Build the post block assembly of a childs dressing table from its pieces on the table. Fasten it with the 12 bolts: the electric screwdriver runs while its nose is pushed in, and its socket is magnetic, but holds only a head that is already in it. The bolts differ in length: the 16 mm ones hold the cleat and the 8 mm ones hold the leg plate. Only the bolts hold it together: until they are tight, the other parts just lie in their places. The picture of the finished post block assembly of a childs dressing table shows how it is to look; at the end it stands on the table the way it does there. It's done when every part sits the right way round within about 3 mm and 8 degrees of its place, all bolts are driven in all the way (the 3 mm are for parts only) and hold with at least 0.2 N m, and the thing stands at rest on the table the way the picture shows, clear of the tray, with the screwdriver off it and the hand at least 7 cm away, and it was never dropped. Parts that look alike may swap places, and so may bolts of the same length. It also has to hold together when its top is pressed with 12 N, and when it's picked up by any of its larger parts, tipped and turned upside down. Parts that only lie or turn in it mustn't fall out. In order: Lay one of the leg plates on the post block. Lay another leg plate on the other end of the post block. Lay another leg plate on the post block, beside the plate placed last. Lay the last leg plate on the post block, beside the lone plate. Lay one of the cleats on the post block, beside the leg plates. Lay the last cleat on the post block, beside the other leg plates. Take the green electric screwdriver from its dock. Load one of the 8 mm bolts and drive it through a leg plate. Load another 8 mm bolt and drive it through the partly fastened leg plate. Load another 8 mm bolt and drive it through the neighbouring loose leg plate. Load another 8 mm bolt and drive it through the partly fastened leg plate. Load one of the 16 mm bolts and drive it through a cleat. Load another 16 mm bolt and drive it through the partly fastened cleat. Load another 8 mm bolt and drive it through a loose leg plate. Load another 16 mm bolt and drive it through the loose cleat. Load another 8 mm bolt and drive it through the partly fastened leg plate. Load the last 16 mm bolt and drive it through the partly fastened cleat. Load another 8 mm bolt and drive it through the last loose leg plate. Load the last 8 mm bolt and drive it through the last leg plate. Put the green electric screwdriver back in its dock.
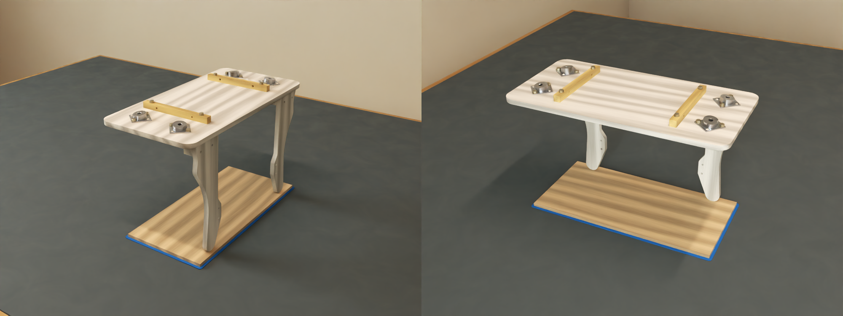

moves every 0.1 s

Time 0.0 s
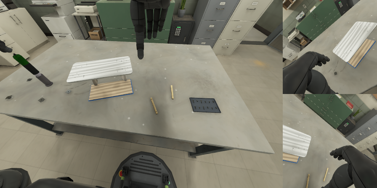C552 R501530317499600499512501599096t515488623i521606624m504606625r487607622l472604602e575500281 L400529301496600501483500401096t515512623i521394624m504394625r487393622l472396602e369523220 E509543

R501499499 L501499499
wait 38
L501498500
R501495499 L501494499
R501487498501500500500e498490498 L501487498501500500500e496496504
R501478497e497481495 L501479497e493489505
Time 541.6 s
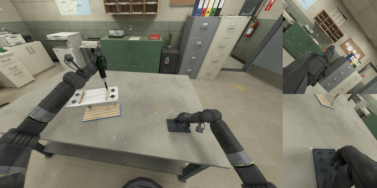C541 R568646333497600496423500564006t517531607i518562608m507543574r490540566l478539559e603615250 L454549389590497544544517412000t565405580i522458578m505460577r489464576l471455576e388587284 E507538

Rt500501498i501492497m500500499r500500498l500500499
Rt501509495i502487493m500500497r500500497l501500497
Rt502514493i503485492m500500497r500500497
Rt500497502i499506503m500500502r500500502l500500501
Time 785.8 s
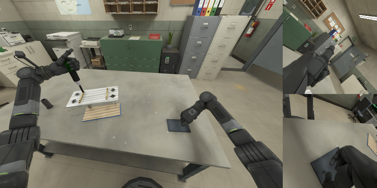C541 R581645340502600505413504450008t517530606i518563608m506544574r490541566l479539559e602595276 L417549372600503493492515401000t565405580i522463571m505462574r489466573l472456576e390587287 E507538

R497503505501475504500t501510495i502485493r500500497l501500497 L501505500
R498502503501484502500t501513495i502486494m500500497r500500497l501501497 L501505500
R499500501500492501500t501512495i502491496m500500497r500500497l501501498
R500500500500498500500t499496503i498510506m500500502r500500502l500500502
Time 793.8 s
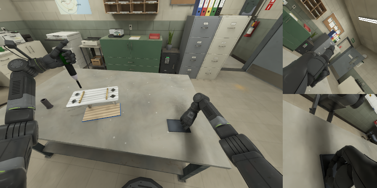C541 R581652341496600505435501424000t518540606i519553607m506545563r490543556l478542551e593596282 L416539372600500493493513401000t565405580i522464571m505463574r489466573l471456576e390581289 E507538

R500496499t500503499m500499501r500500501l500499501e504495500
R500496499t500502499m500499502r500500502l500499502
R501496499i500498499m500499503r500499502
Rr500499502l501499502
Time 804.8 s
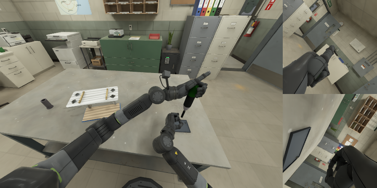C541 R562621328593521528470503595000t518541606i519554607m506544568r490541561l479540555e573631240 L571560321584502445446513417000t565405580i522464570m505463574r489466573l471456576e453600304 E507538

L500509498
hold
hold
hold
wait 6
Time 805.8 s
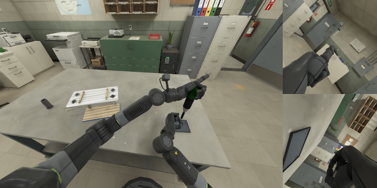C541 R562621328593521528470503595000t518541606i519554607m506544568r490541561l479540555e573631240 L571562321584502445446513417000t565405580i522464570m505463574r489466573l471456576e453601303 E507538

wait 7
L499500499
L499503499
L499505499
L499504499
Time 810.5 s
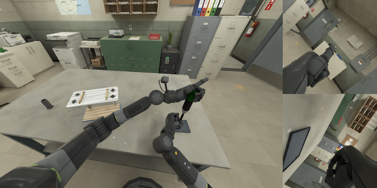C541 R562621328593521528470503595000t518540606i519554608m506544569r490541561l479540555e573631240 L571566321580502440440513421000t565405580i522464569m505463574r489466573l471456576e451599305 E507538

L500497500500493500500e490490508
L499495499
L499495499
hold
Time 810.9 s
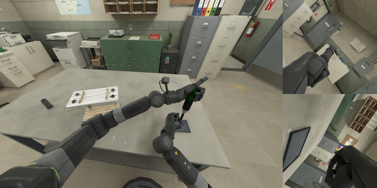C541 R562621328593521528470503595000t518540606i519554608m506544569r490541561l479540555e573631240 L572565321584502445446513417000t565405580i522464569m505463574r489466573l471456576e449596307 E507538

hold
hold
hold
hold
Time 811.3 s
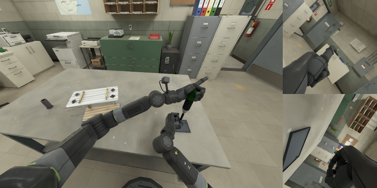C541 R562621328593521528470503595000t518540606i519554608m506544569r490541561l479540555e573631240 L572565321584502445445513417000t565405580i522464569m505463574r489466573l471456576e449596307 E507538

hold
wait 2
L499497498
L499495498
L499493498
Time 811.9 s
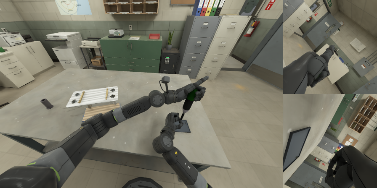C541 R562621328593521528470503595000t518541606i519554607m506544569r490541561l479540555e573631240 L572565321584502445445513417000t565405580i522464569m505463574r489466573l471456576e448596307 E507538

Rl500500501 L499492498
L499492498501501500500
L499500499500500500500
hold
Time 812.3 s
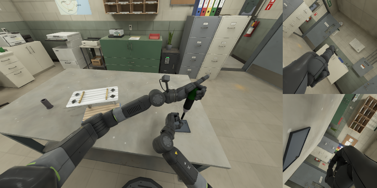C541 R562621328593521528470503595000t518541606i519554607m506544569r490541562l478540556e573631240 L572564321584501445445513417000t565405580i522464569m505463574r489466573l471456576e449595307 E507538

hold
L499498499501500501500
hold
hold
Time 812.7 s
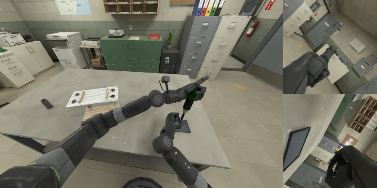C541 R562621328593521528470503595000t518541606i519554607m506544569r490541562l478540556e573631240 L572564321584501445445513417000t565405580i522464569m505463574r489466573l471456576e449596307 E507538

L499497499501500501500
L499495499502501501500
L499493499
L500493499
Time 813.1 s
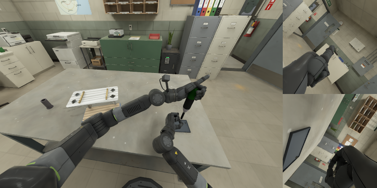C541 R562621328593521528470503595000t518541606i519554607m506544569r490541562l478540556e573631240 L571563321583502444445513418000t565405580i522464569m505463574r489466573l471456576e449595307 E507538

L500495498501500501500i500499495
hold
L499498499
hold
Lm500499494
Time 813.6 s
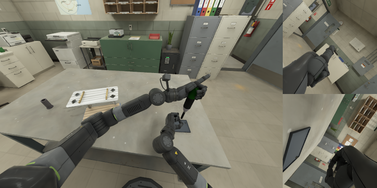C541 R562621328593521528470503595000t518541606i519554607m506544569r490541562l478540556e573631240 L572562321583503444445513418000t565405580i522465569m505463574r489466573l471456576e449594308 E507538

hold
hold
Lr500499495
hold
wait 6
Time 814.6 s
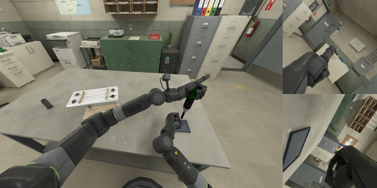C541 R562621328593521528470503595000t518541606i519554607m506544569r490541562l478540556e573631240 L572562321583503444445513418000t565405580i522465569m505463574r489466573l471456576e449594308 E507538

hold
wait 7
Rm500500501
Rt500498500i500502500m500500502r500499502l501500501
Rt500494500i499505500m500501503r500500502l500500502
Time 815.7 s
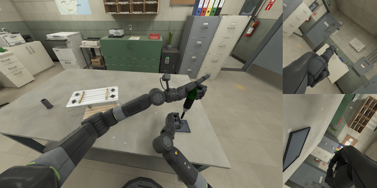C541 R562621328593521528470503595000t518540606i519555607m506544570r490541563l479540556e573631240 L572562321583503444445513418000t565405580i522465569m505463574r489466573l471456576e449594308 E507538

Rt500493501i499506501m500501503r500500502
Rm500500502r500500502l500500502
Ri500502500m500500502r500500502
Rt500499500r500499502l501499502 L499497499
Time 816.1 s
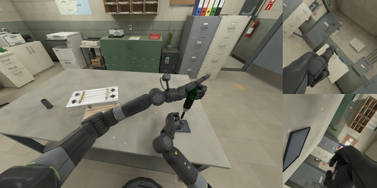C541 R562621328593521528470503595003t518534607i518560608m506544573r490541565l479540559e573631240 L572562321583503444445513418000t565405580i522465569m505463574r489466573l471456576e449594308 E507538

Rm500500502 L499496499
R498498498t500495501i499504500 L499492499
R494498497t499491501i498510500 L499486501
R491497497499500502500t499486501i498514500e496500503 L500476504
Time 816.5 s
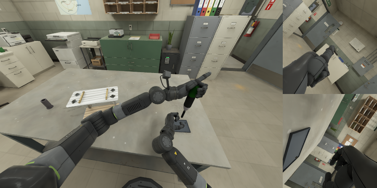C541 R561621328593522528470503595013t517527607i517567608m507544574r490540566l479539560e572631240 L572559321583503445445513418000t565405580i522465569m505463574r489466573l471456576e449593309 E507538

R491498497498499506500t498485503i498516503e501498508 L501464509
R498499499495498513500t497485510i498517512e508496508 L500456513
R510503501492496521500t498485514i499512514 L495455516
R520505505489495528500t500491511i500505510 L484461516501498501500
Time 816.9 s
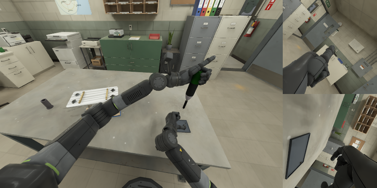C541 R561623328586543529466504594043t514507620i515587621m507544574r490540566l479539560e574630243 L571543327583503444445513418000t565405580i522465569m505463574r489466573l471456576e451584313 E507538

R526508507487495533500i500503504 L469472515501497501500
R528508508486495534500 L456483515501496501500
R529508508485495534500t500499501 L446493515501495501500e455502498
R531509509483495533500 L442498514501495500500
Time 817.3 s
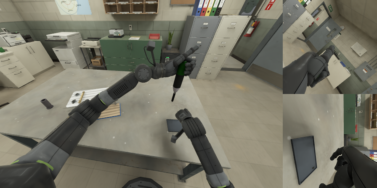C541 R572628331556580521458505591046t515505624i515589624m507544575r490540566l479539560e581628243 L554538333587503450450514414000t565405580i522465569m505463574r489466573l471457576e440580314 E507538

R532510510479497531500 L441500513500495500500e451506490
R532510510476498528500 L441499512500495500500
R529511510475498525500 L441499512501495501500
R525513508478498521500 L442499513501496501500
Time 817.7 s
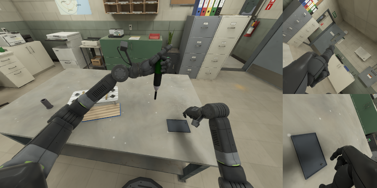C541 R582633334525597497453515587047t515504624i515589624m507544575r490540566l479539560e587622253 L534538338590503456456513411000t565405580i522465569m505463573r489466572l471457576e421583309 E507538

R518516505484499515500 L442499513501496501500
R511517502490499510500 L441498512501496500500e463504479
R504515500 L441498512501495500500
R501509499 L442498512501495500500
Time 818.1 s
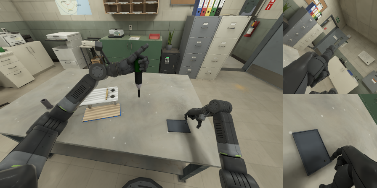C541 R587640335510598481448521583047t515504624i515589624m507544575r490540566l479539560e589619259 L509539344593503463463514408000t565405580i522465569m505463573r489466572l471457576e406585301 E507538

L442499513500495501500i500499496
L442499513500496501500
L442499513500496501500r500499495
L443500513501495501500
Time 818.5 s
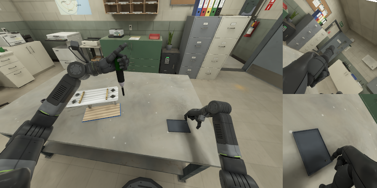C541 R587640335510598481448521583047t515504624i515589624m507544575r490540566l479539560e589619258 L486539350595503469469513406000t565405580i522465568m505463573r489467572l471457576e396586292 E507538

L444499513501495501500
R500499499 L443499513501495500500e481497482
L443499512500495500500
L443500512500495501500
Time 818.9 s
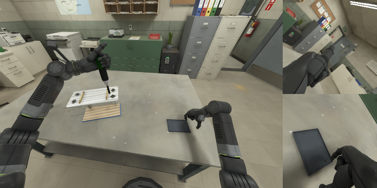C541 R587640335510598481448521583047t515504624i515589624m507544575r490540566l479539560e589619258 L464539356597503477476514404000t565405580i522465568m505463573r489467572l471457576e388586285 E507538

L443499512500496501500i500499496
L443498512501496501500
L444497513501495501500
L444498512501495501500
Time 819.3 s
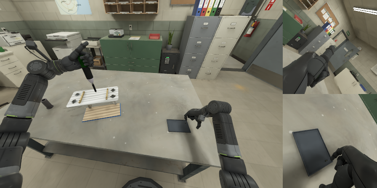C541 R587640335510598481448521583047t515504624i515589624m507544575r490540566l479539560e589619258 L441539362599503483483514402000t565405580i522465568m505463573r489467572l471457576e385584281 E507538

L445498512500495501500e493488498
L445499512500495501500i500499496
L446499512500495501500
L452501510501496501500
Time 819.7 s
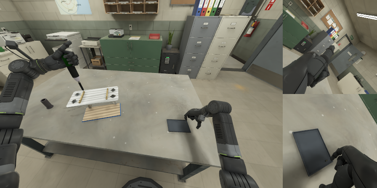C541 R587640335510598481448521583047t515504624i515589624m507544575r490540566l479539560e589619258 L419540367599503490490514401000t565405580i522465568m505463573r489467572l471457576e383579281 E507538

L463504508501497501500
L476508505500498501500
L489512502
L497512500500499501500
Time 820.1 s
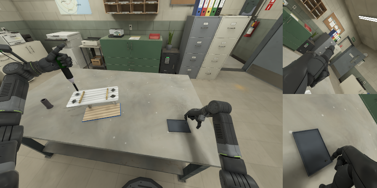C541 R587640335510598481448521583047t515504624i515589624m507544575r490540566l479539560e589619258 L410544370600503492492514401000t565405580i522465568m505463573r489467572l471457576e383578283 E507538

L501509499i500499496
L501505499
hold
hold
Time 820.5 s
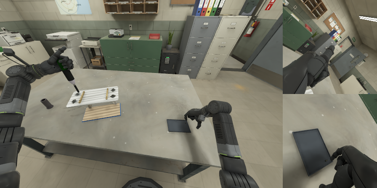C541 R587640335510598481448521583047t515504624i515589624m507544575r490540566l479539560e589619258 L410546370600503493493514401000t565405580i522465568m505463573r489467572l471457576e384579282 E507538

hold
hold
hold
hold
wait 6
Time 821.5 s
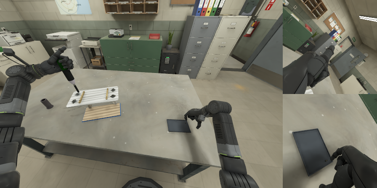C541 R587640335510598481448521583047t515504624i515589624m507544575r490540566l479539560e589619258 L410546370600503493493514401000t565405580i522465568m505463573r489467572l471457576e384579282 E507538

hold
hold
hold
L502498497
L504499496
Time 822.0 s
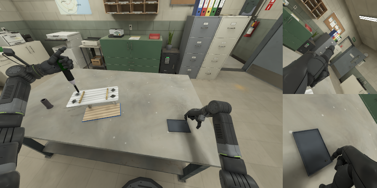C541 R587640335510598481448521583047t515504624i515589624m507544575r490540566l479539560e589619258 L410546370600503493493514401000t565405580i522465568m505463573r489467572l471457576e383579282 E507538

L504500496
L503501497
L502501498
L501501499
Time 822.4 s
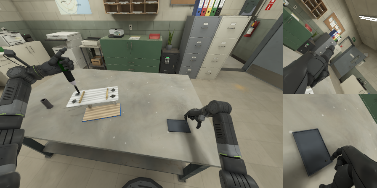C541 R587640335510598481448521583047t515504624i515589624m507544575r490540566l479539560e589619258 L411548369600503493493514401000t565405580i522465568m505463573r489467572l471457576e383580281 E507538

L501500499
L501499499
L501499499
L501499499
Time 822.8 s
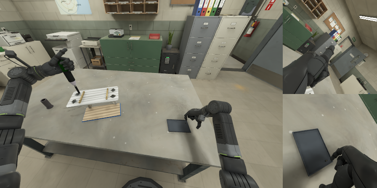C541 R587640335510598481448521583047t515504624i515589624m507544575r490540566l479539560e589619258 L411548370600503493493514401000t565405580i522465568m505463573r489467572l471457576e383581282 E507538

L500499499
L500499499
hold
L501498499
